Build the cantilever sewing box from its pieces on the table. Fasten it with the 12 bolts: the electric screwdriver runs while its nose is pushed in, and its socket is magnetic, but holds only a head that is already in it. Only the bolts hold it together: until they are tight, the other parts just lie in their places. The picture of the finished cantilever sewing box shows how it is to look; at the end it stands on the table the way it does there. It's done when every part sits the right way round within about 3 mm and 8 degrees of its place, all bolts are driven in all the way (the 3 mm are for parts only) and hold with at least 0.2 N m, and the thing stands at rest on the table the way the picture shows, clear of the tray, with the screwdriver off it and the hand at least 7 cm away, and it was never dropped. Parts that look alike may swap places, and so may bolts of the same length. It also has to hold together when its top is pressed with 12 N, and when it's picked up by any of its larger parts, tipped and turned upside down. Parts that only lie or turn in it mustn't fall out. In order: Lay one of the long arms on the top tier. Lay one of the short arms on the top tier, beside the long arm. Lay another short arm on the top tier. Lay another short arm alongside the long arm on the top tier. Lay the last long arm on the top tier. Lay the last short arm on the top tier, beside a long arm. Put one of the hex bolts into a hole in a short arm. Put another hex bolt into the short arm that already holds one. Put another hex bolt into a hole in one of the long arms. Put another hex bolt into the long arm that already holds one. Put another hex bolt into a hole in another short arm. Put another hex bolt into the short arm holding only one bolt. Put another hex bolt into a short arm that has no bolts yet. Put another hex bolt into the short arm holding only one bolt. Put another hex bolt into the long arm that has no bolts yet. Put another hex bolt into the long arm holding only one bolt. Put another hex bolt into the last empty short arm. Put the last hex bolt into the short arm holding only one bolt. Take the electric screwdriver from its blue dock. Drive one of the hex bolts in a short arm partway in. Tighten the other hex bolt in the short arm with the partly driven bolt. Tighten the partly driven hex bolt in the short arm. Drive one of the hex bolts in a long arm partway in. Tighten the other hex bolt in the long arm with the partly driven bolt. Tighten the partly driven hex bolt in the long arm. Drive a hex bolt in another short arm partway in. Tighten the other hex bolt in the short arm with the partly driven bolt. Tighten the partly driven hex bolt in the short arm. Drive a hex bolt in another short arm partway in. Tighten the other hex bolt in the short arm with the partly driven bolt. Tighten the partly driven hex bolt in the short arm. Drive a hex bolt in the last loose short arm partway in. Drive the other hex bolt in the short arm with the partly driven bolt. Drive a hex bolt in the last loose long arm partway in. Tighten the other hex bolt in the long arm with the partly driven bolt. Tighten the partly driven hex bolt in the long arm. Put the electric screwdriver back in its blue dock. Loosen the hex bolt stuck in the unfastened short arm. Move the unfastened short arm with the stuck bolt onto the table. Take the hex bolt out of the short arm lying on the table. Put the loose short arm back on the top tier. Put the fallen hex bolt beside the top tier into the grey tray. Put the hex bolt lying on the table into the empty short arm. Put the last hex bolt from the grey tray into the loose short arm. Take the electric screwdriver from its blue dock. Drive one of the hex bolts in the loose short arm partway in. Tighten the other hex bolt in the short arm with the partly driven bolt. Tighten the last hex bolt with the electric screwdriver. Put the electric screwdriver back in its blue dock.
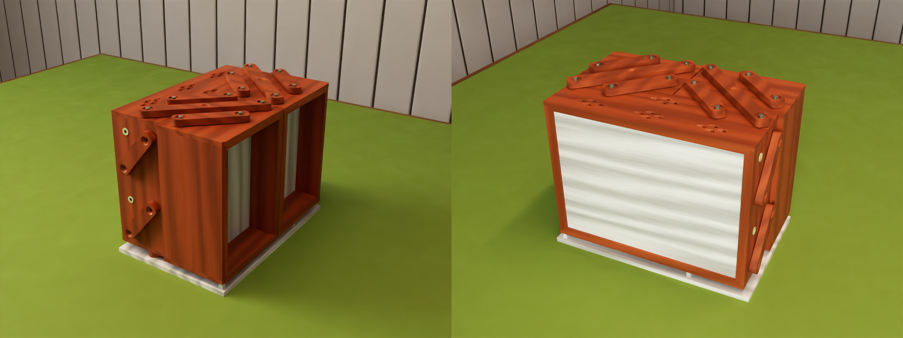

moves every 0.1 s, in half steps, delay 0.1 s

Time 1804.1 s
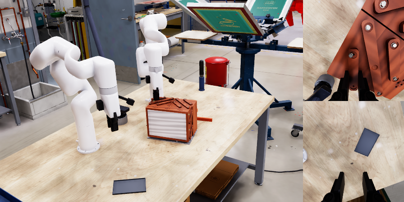C523 R446658557500600499544499410034e369591631 L493674673496600501515501401016e489588777

hold
hold
hold
hold
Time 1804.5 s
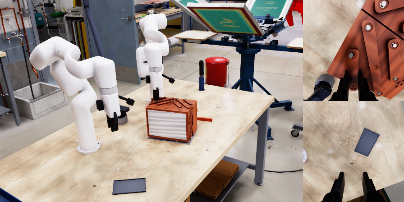C523 R446658557500600499544499410034e369591631 L493674673496600501515501401016e489588777

hold
hold
hold
hold
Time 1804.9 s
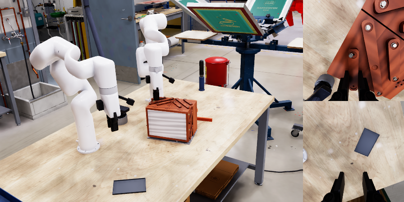C523 R446658557500600499544499410034e369591631 L493674673496600501515501401016e489588777

hold
hold
L500498500498500502500
hold
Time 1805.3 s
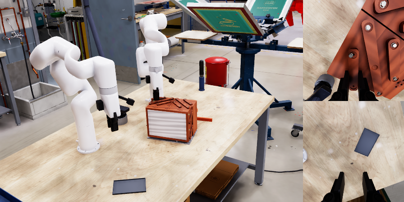C523 R446658557500600499544499410034e369591631 L493674673496600500515501401016e489588777

hold
L500498498500500504500
hold
hold
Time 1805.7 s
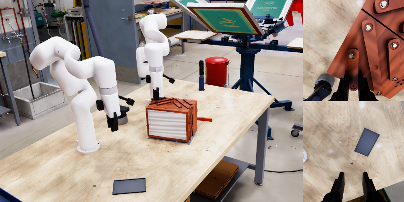C523 R446658557500600499544499410034e369591631 L493674673494600500515501401016e489588777

hold
hold
hold
hold
hold
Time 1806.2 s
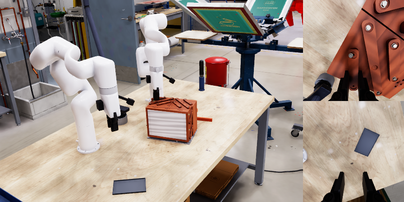C523 R446658557500600499544499410034e369591631 L493674673494600500515501401016e489588777

hold
hold
hold
hold
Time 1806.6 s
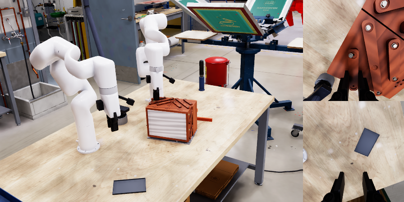C523 R446658557500600499544499410034e369591631 L493674673494600500515501401016e489588777

hold
hold
hold
hold
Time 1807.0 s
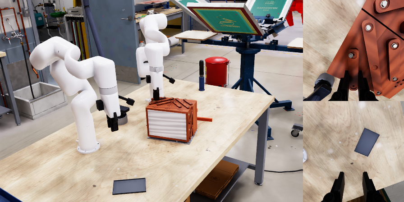C523 R446658557500600499544499410034e369591631 L493674673494600500515501401016e489588777

hold
hold
L500496500
L500496500498500502500
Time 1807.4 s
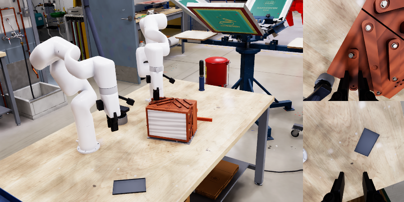C523 R446658557500600499544499410034e369591631 L493674673494600500515501401016e489588777

hold
L500496500500500502500
hold
L500496500500500502500
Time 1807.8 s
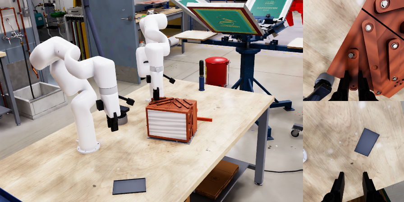C523 R446658557500600499544499410034e369591631 L493674673493600500515501401016e489588778

hold
hold
hold
hold
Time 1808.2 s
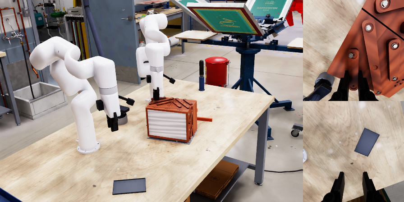C523 R446658557500600499544499410034e369591631 L493674673493600500515501401016e489588778

hold
hold
hold
hold
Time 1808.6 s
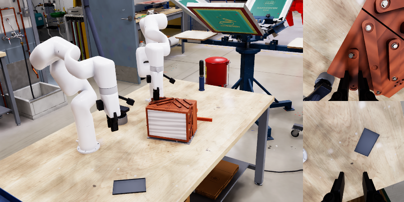C523 R446658557500600499544499410034e369591631 L493674673492600500516501401016e489588778

hold
hold
hold
hold
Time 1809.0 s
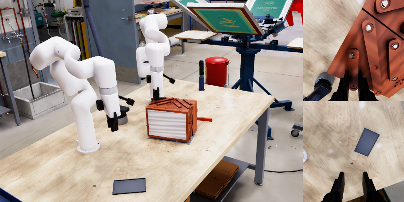C523 R446658557500600499544499410034e369591631 L493674673492600500516501401016e489588778

hold
hold
hold
hold
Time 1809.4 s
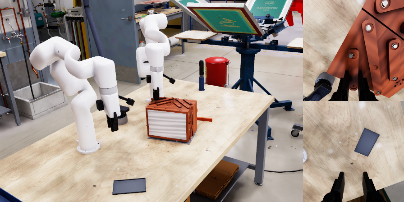C523 R446658557500600499544499410034e369591631 L493674673492600500516501401016e489588778

hold
hold
hold
hold
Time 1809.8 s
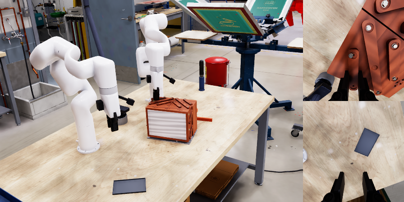C523 R446658557500600499544499410034e369591631 L493674673492600500516501401016e489588778

hold
hold
hold
hold
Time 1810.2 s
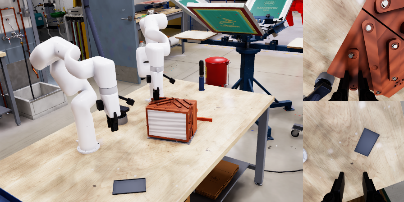C523 R446658557500600499544499410034e369591631 L493674673492600500516501401016e489588778

hold
hold
hold
hold
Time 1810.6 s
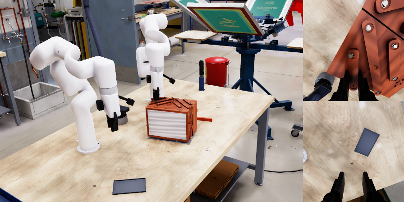C523 R446658557500600499544499410034e369591631 L493674673492600500516501401016e489588778

hold
hold
hold
hold
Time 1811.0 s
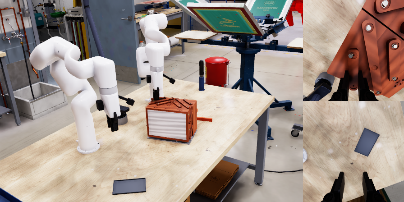C523 R446658557500600499544499410034e369591631 L493674673492600500516501401016e489588778

hold
hold
hold
hold
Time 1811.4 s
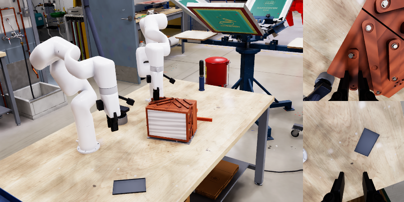C523 R446658557500600499544499410034e369591631 L493674673492600500516501401016e489588778

hold
hold
hold
hold
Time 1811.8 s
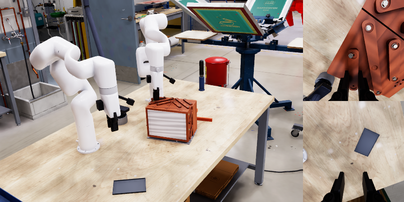C523 R446658557500600499544499410034e369591631 L493674673492600500516501401016e489588777

hold
hold
hold
hold
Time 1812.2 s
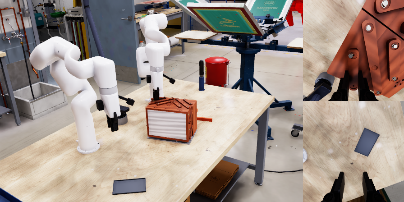C523 R446658557500600499544499410034e369591631 L493674673492600500516501401016e489588777

hold
hold
hold
hold
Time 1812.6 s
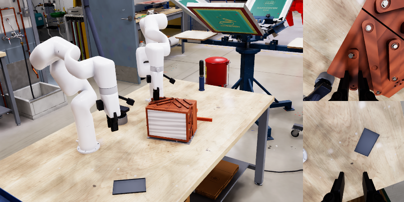C523 R446658557500600499544499410034e369591631 L493674673492600500516501401016e489588778

hold
hold
hold
hold
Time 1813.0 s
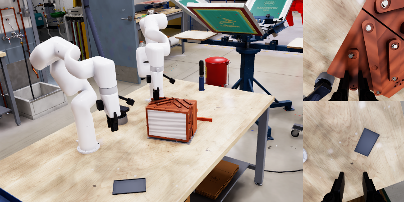C523 R446658557500600499544499410034e369591631 L493674673492600500516501401016e489588778

hold
hold
hold
hold
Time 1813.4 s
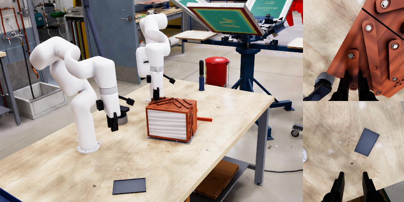C523 R446658557500600499544499410034e369591631 L493674673492600500516501401016e489588778

hold
hold
L500496498498502500500
L500496498496502500500
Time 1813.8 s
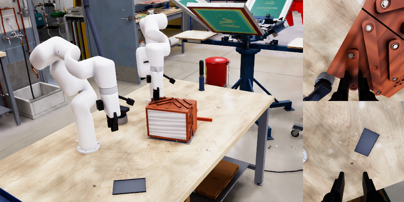C523 R446658557500600499544499410034e369591631 L493674673492600500516501401016e489588778

L502496498494502501500
L502496500
L502496500496500498500
L502496500496500498500
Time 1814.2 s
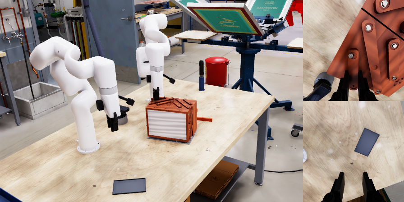C523 R446658557500600499544499410034e369591631 L493674673492600497515499401016e489588779

L502496500494502499500
hold
hold
hold
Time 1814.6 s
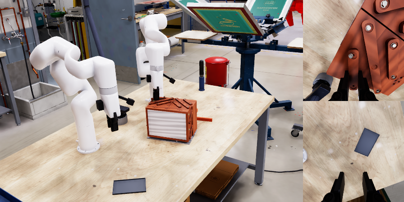C523 R446658557500600499544499410034e369591631 L493674674492600495515496401016e489588781

hold
hold
hold
hold
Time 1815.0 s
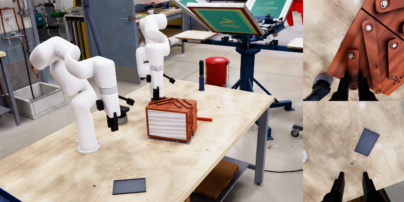C523 R446658557500600499544499410034e369591631 L493674674492600495515496401016e489588781

hold
hold
hold
hold
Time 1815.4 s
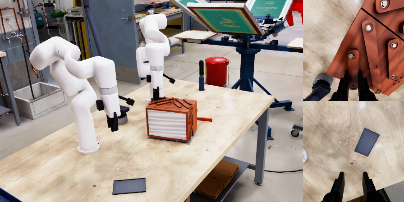C523 R446658557500600499544499410034e369591631 L493674674492600495515496401016e489588781

hold
hold
hold
hold
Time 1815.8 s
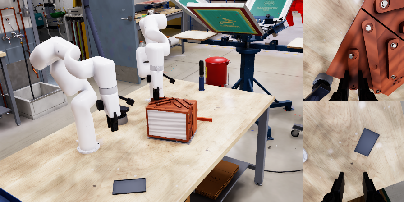C523 R446658557500600499544499410034e369591631 L493674674492600495515496401016e489588781

hold
hold
hold
hold
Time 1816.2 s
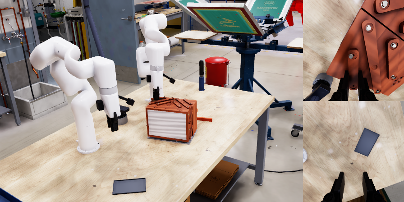C523 R446658557500600499544499410034e369591631 L493674674492600495515496401016e489588781

L502496498502500500500
L502496498506500499500
L502496498508502501500
L500496498508502501500
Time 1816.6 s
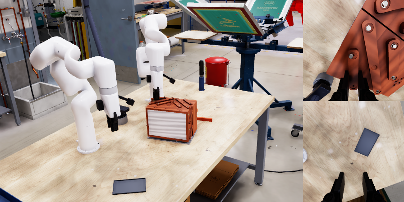C523 R446658557500600499544499410034e369591631 L493674673492600497516499401016e489588780

L500496498506502501500
L500498498506500501500
L500498498508500501500
hold
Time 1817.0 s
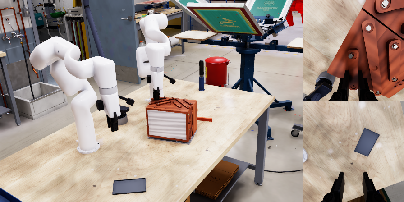C523 R446658557500600499544499410034e369591631 L493674673491600502516503401016e489587777

L500498498504502500500
hold
hold
hold
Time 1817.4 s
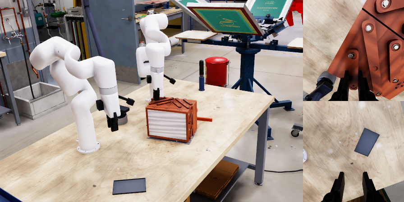C523 R446658557500600499544499410034e369591631 L493674673491600504516506401016e490587775

hold
hold
hold
hold
hold
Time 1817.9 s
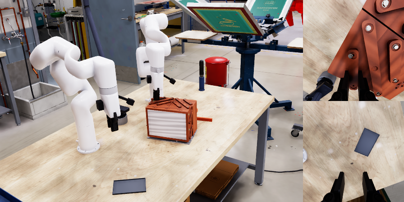C523 R446658557500600499544499410034e369591631 L493674673491600504516506401016e490587774

hold
hold
hold
hold
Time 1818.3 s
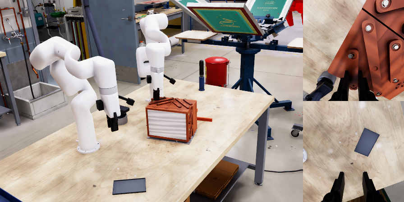C523 R446658557500600499544499410034e369591631 L493674673491599504516506401016e490587774

hold
hold
hold
L500496500496502500500
L500496500492502499500
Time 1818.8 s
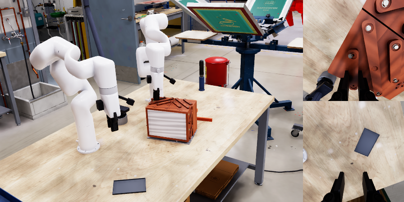C523 R446658557500600499544499410034e369591631 L493674673491599504516506401016e490587774

L500496500490502499500
L500496500490500497500
L500496500490500499500
L500496500490500497500
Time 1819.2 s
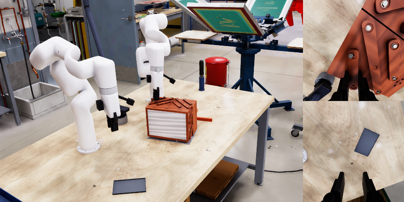C523 R446658557500600499544499410034e369591631 L493674673492600498516499401016e489588778

L500496500490502497500
L500496502490502499500
hold
hold
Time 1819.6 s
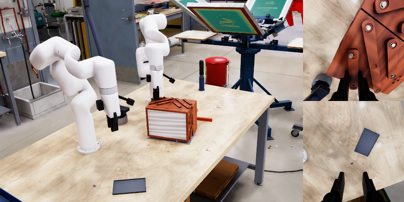C523 R446658557500600499544499410034e369591631 L493674674493599492515493401016e488589782

hold
hold
hold
hold
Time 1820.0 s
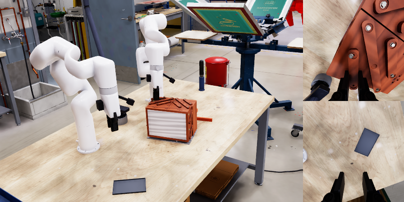C523 R446658557500600499544499410034e369591631 L493674674493599491515493401016e488589783

hold
hold
hold
hold
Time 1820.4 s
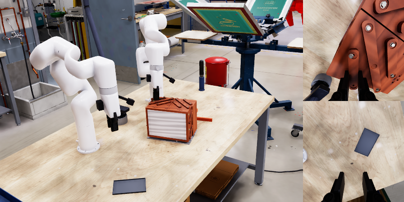C523 R446658557500600499544499410034e369591631 L493674674493599491515493401016e488589783

hold
hold
hold
hold
